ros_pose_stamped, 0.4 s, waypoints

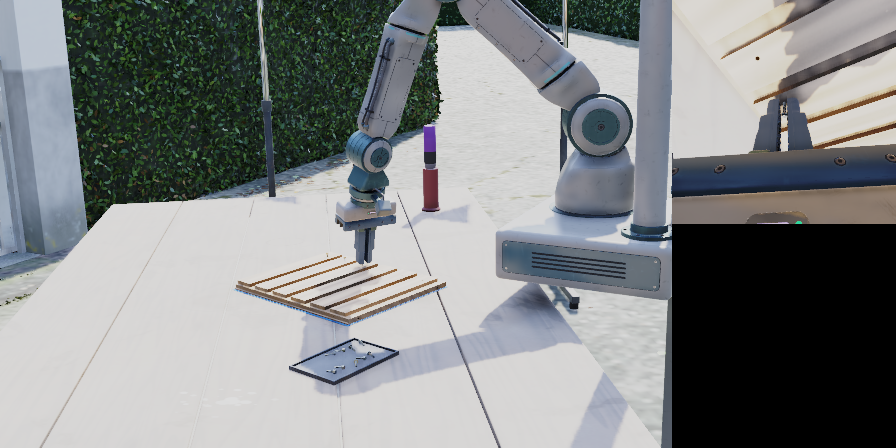R 474 152 37, 16 -12 -98, 57 82 -1, 6. Base. Camera -451 1706 574, 52 -82 -25, -85 -53 -4
pose: {position: {x: 0.4740, y: 0.1517, z: 0.0373}, orientation: {x: 0.295, y: 0.950, z: -0.032, w: 0.096}}
gripper: {position: 0.0061}
base: {forward: 0.0000, left: 0.0000, turn_left: 0.000}

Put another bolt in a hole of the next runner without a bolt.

pose: {position: {x: 0.4683, y: 0.1554, z: 0.0339}, orientation: {x: 0.290, y: 0.933, z: -0.062, w: 0.205}}
gripper: {position: 0.0001}
base: {forward: 0.0001, left: 0.0000, turn_left: 0.000}
